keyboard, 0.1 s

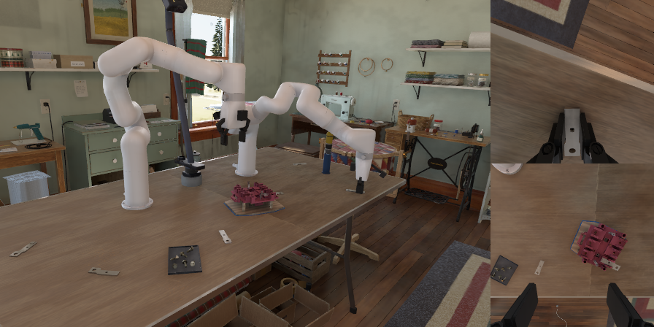R -35 287 1313, 0 100 0, 69 0 72, 88. L 570 559 1593, 0 100 0, -40 0 -92, 19. Camera 1345, 1 28 96, 100 -3 0

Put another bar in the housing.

R> d4 f2 w2 i2 e4 l1 x38 L> a1 r5 x9
